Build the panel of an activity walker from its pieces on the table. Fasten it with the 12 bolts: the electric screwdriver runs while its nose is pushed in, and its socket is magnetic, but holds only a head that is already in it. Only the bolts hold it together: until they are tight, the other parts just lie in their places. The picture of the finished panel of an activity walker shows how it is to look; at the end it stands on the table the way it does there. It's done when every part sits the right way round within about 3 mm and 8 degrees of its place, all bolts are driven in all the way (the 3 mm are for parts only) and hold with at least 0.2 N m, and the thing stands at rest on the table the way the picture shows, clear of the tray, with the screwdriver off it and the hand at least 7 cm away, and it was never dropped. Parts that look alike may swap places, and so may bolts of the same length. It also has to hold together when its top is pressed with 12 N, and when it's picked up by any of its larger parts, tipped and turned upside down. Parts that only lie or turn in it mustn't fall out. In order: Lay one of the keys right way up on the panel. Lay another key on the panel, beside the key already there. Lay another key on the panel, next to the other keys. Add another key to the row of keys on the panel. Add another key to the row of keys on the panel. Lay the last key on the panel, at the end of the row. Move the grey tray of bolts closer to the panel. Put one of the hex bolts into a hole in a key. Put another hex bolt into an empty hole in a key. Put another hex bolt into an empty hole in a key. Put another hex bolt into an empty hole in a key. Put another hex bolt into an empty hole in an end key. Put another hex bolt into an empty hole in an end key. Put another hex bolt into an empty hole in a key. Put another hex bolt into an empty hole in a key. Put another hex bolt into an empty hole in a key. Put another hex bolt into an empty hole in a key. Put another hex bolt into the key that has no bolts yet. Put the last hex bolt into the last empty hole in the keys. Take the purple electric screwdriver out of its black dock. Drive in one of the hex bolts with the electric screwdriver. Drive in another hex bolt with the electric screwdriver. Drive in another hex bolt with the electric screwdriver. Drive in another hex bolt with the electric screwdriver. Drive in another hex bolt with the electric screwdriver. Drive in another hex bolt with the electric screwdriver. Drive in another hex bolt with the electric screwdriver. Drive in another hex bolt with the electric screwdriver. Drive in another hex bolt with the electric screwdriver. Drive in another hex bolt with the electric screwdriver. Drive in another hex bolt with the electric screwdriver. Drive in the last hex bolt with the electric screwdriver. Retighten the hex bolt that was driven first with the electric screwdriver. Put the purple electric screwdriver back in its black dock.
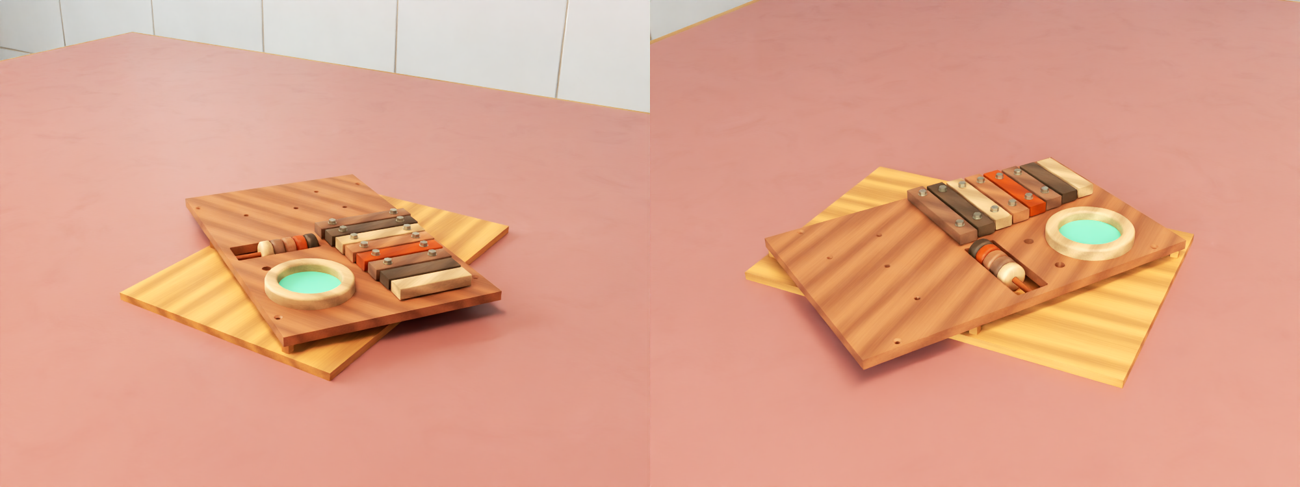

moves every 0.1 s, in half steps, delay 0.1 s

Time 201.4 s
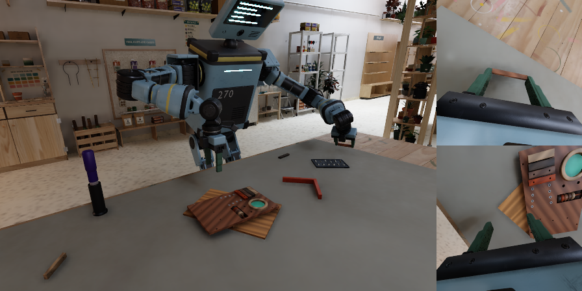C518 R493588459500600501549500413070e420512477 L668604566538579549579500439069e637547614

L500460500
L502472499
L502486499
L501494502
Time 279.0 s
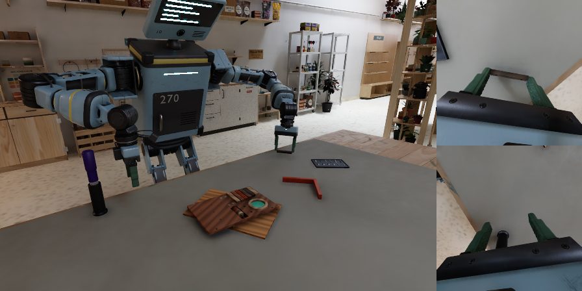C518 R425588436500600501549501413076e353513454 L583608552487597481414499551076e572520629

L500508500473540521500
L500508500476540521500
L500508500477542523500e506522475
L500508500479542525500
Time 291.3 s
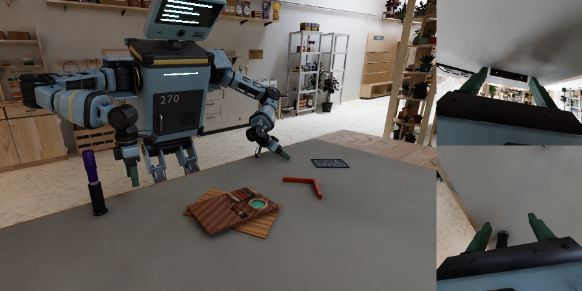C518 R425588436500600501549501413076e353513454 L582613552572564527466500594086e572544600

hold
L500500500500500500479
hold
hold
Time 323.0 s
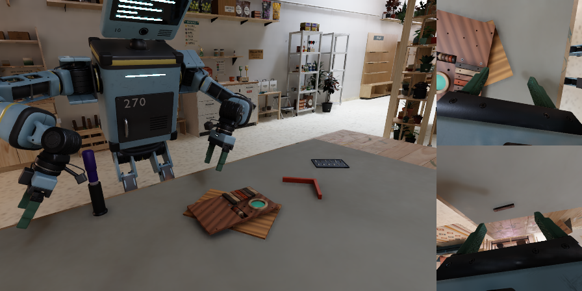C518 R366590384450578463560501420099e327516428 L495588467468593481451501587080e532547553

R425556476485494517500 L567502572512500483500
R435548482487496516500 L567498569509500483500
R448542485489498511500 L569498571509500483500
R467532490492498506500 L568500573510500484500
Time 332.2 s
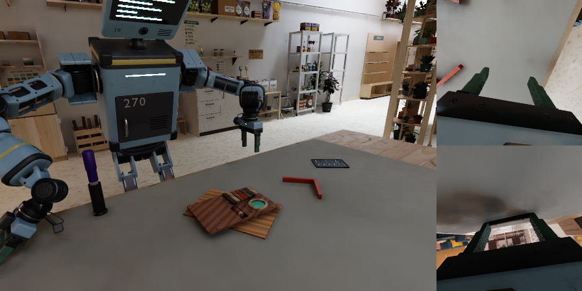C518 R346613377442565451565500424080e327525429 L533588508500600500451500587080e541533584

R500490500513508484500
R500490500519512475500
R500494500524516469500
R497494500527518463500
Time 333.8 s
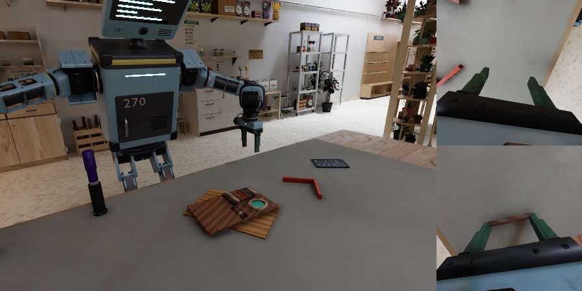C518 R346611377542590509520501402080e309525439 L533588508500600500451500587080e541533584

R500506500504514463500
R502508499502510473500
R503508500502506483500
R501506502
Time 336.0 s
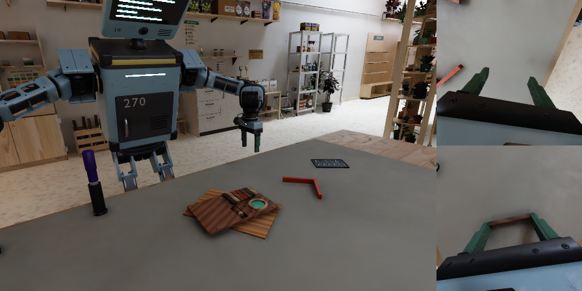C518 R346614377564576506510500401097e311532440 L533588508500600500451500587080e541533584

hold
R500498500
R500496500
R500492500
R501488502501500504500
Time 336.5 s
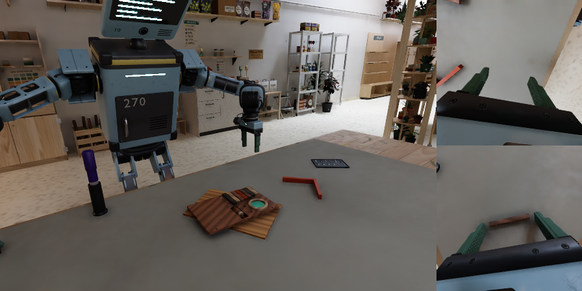C518 R346613377564576506510500401099e311531440 L533588508500600500451500587080e541533584

R501484502500500513500
R500484500498500520500
R502488499497500528500
R503492500497500538500
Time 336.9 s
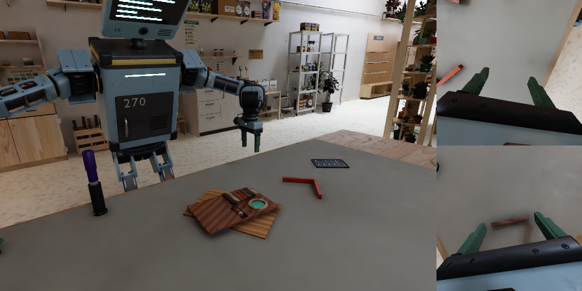C518 R346610377557582506510500400099e308526441 L533588508500600500451500587080e541533584

R504494502496500544500
R503496500497500548500e506470488
R501500502497500551500 Le503494500
R503500500495500552500
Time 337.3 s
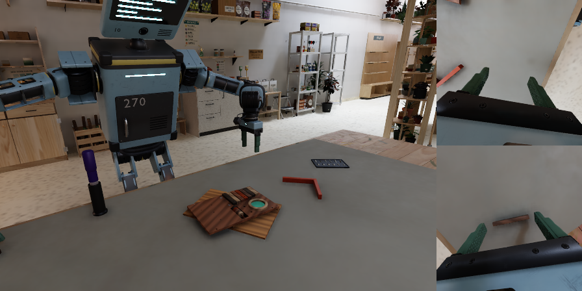C518 R346609378524597503510501400099e308519438 L533589508500600501451500587080e541533584

R503498498494500551500
R500504500495500552500
R502500499495500552500
R503500500496500549500
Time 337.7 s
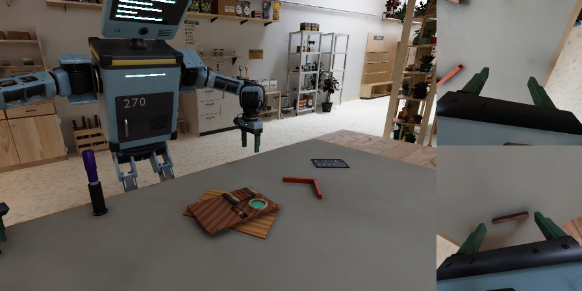C518 R347609378490600499510500400099e314518434 L533588508500600500451500587080e541532584

R503500500496500549500
R502500499496500547500
R503502500495500539500
R501504502498500532500
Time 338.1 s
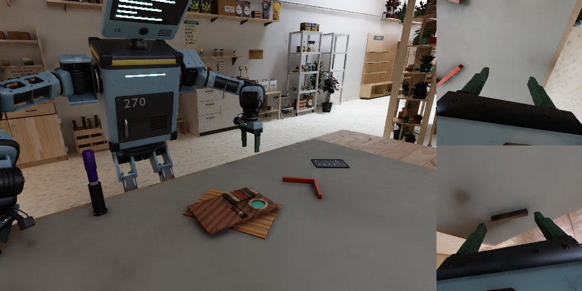C518 R347609377452588495510500400099e330521427 L533588508500600500451500587080e541532584

R501504502500500523500
R501502502500500513500
R500502500499500506500
R500502500
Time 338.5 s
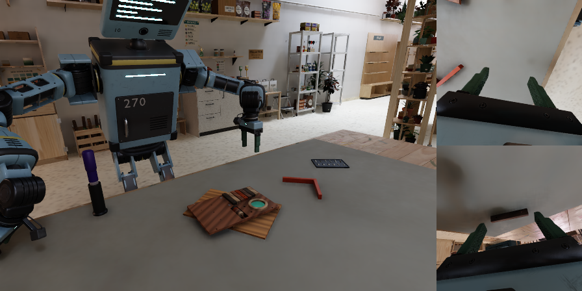C518 R348610378439579495509500400099e336523426 L533588507500600500451500587080e541532584

hold
hold
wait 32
R500500500500500500491
R500504500
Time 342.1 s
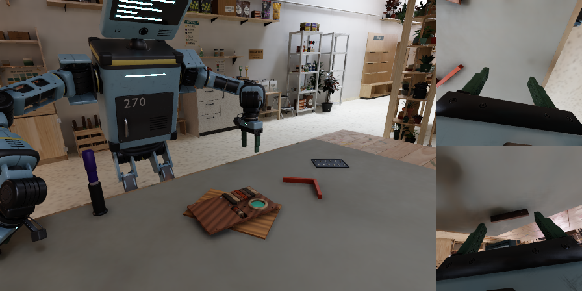C518 R348610378439579494510500400098e336523426 L533588508500600500451500587080e541532584

R499508498
R499512498
R499514498498498501500
R500514500
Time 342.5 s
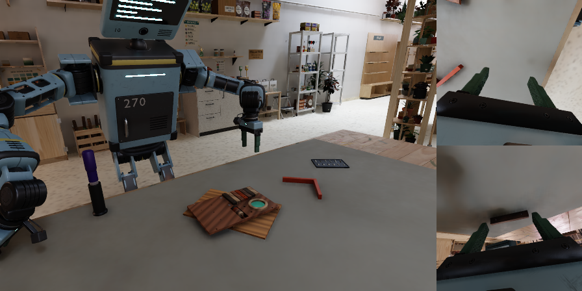C518 R347612377439579494510500400090e337524426 L533588508500600500451500587080e541532584

R500510500500500500500
R500506500
R500504500
hold
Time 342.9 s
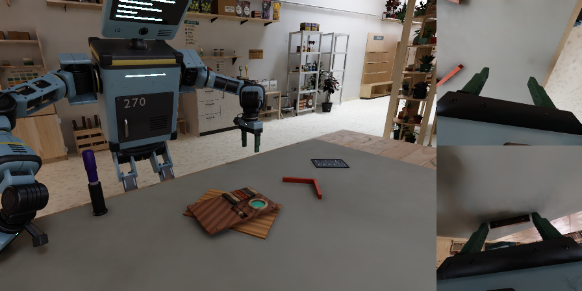C518 R347614377439579494510500401090e338525426 L533588508500600500451500587080e541532584

hold
R500500500500500500479
hold
hold
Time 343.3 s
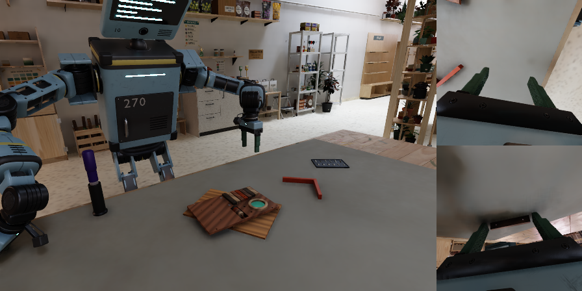C518 R347614377439579494510500401081e338525426 L533588508500600500451500587080e541532584

hold
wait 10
R500496500
R500492500
R500484500
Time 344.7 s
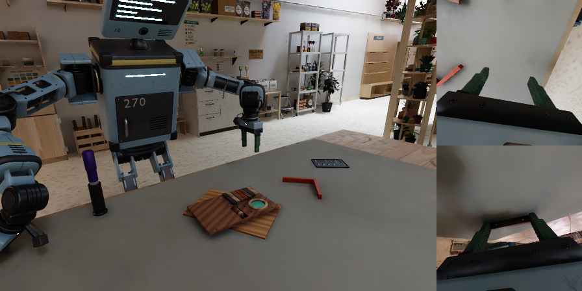C518 R347614377439579494510500401080e337525426 L533588508500600500451500587080e541532584

R502476503
R507464512502500496500
R514454524501500492500
R520444535501500489500
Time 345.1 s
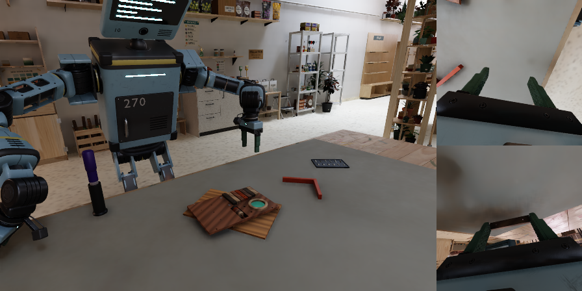C518 R349607379441580494510500401080e332520427 L533588507500600500451500587080e541532584

R527438547503500485500
R535434557502500480500
R538432564502502480500
R541432567504502479500
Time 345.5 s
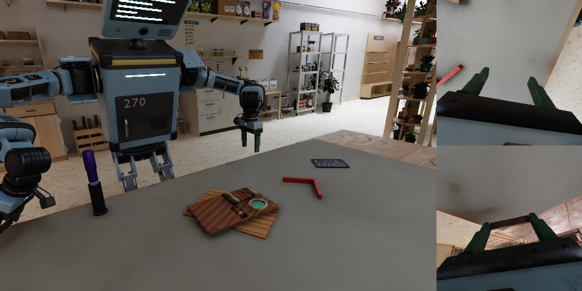C518 R355593390452587494511499401080e320513430 L533588508500600500451500587080e541532584

R539432566504500476500
R541432567504500476500
R541432567504502479500
R542432566504502479500
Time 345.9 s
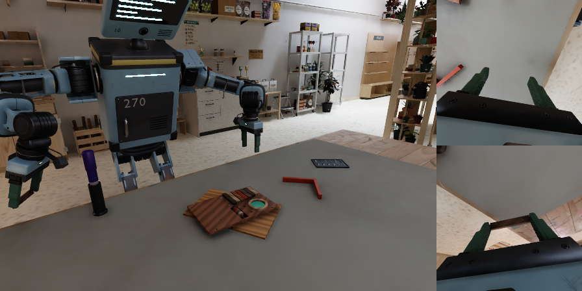C518 R364578405467594496511500401080e311508435 L533588508500600500451500587080e541532584

R542432566504500476500
R541430567504500476500e478478517
R539430566504500479500
R538434561504500479500
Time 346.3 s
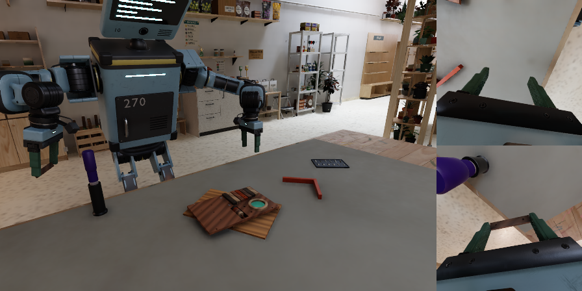C518 R372563419483599498511499401080e306504439 L533588507500600500451500587080e541531584

R535442557504500479500
R530450548504500482500
R524462537503500488500
R517474525501500492500
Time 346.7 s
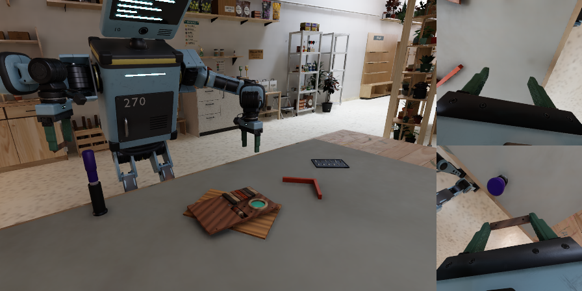C518 R379551431497600500511500401080e304502441 L533588508500600500451500587080e541532584

R511488514502500496500
R505496506
hold
hold
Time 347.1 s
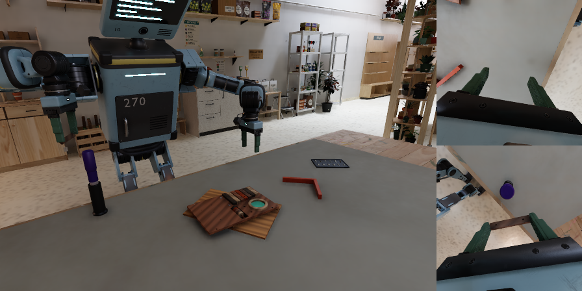C518 R381548434500600500511500401080e305502440 L533588508500600500451500587080e541532584

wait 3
B500502500
B500506500
B500511500
B500516500
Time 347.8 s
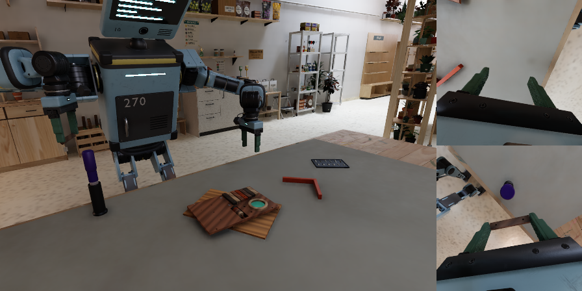C518 R382548435500600500511500401080e307502442 L534588508501600500451500587080e543532585

B500521500
B500525500
B500528500
B500531500
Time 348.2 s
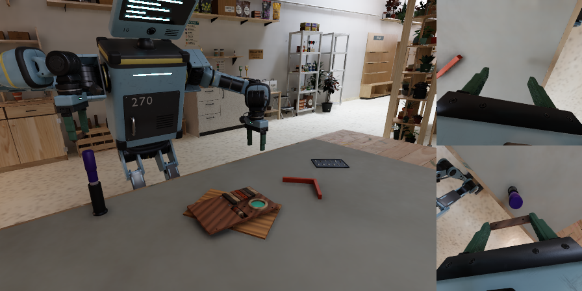C518 R389548439500600500511500401080e313502446 L541588513500600500451500587080e549532589

B500534500
B500535499
B500536499
B500536500
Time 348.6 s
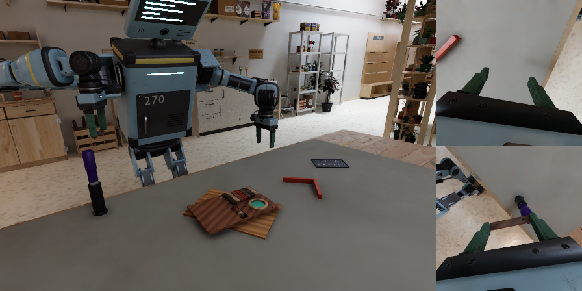C518 R403548449500600500511500401080e328502456 L555588522500600500451500587080e565532599

B500536500
B500534500
B500532500
B501529500
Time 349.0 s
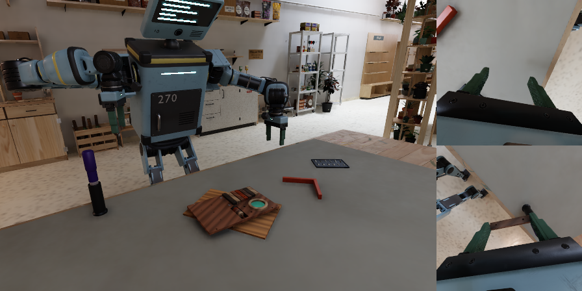C518 R414548456500600500511500401080e338502463 L566588530500600500451500587080e575532606

B501525500
R499500498 B500521500
B500516500
B500511500
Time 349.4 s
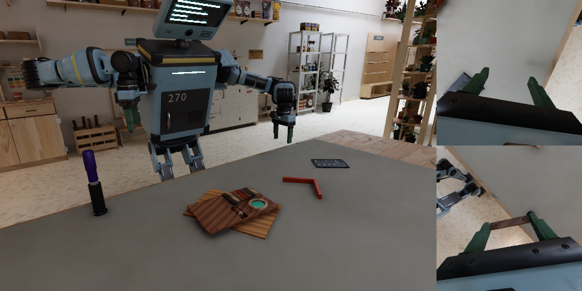C518 R425548463499600500511500401080e349502470 L577588536500600500451500587080e586532613

B500507500
hold
hold
hold
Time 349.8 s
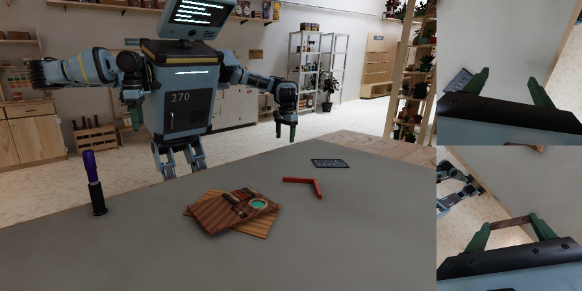C518 R427548464500600500511500401080e350502471 L579588537500600500451500587080e587532614

hold
hold
hold
hold
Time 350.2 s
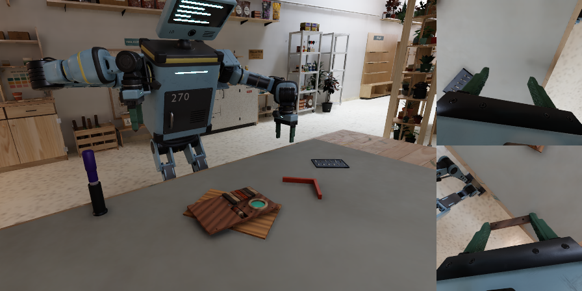C518 R427548464500600500511500401080e350502471 L579588537500600500451500587080e587532614

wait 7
R502502499
R510506497500498497500
R522514493501496492500
R534524488501496489500
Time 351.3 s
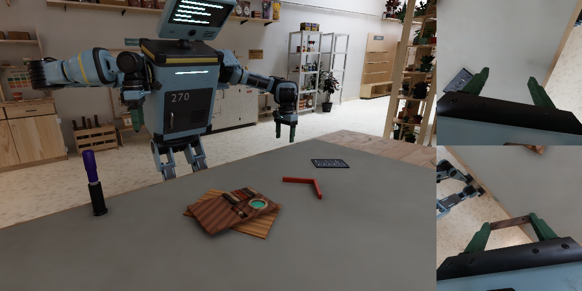C518 R429550463502600501512500401080e351502470 L579588537500600500451500587080e587532614

R546534481502494483500
R563544476503490478500
R573552473503488475500
R579556471503488472500
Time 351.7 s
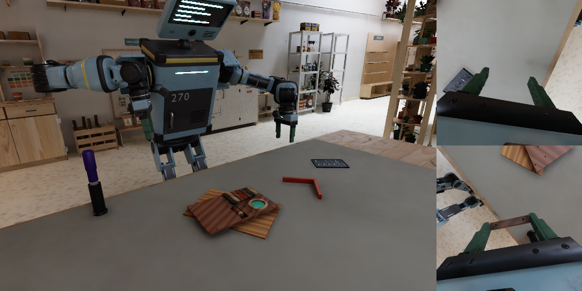C518 R440557459515599503518501402080e354504467 L579588537500600500451500587080e587532614

R580556470505488471500
R580556470506488472500
R580556470506488472500e541524478
R579556468508488471500
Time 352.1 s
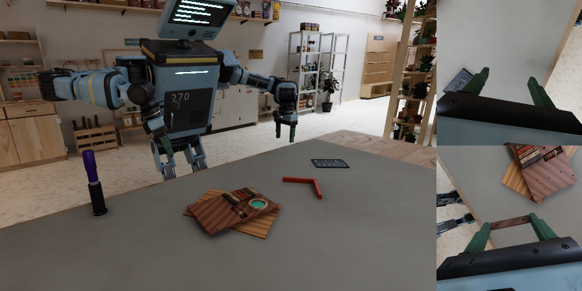C518 R460571452536593512528501404080e365511461 L579588537500600500451500587080e587532614

R578556466508488471500
R579556468508488471500
R582556468508488471500
R582556468509488473500
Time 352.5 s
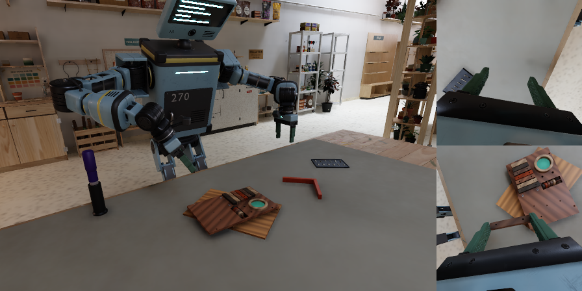C518 R477584445553582522538501407080e377521457 L579588537500600500451500587080e587531614

R580558470510490474500
R579558471510490474500
R573554473510490477500
R561550477508492481500
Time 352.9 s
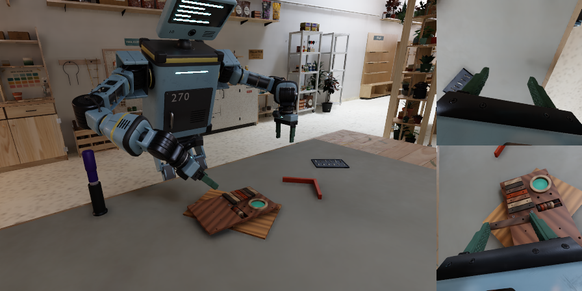C518 R493595440563570532545501410080e390532457 L579588537500600500451500587080e587531614

R548542483506494485500
R533532490504496489500
R519522495502498493500
R508514497
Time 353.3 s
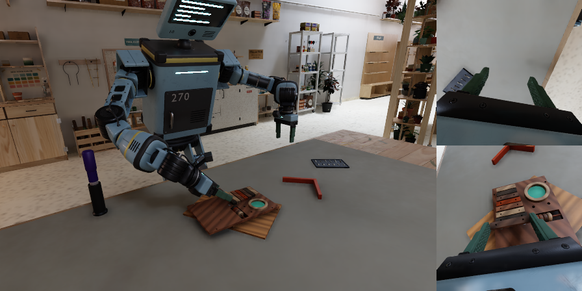C518 R502603437569562538549500413080e407543461 L579588537500600500451500587080e587531614

R502508499
hold
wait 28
R500502500
R500504500
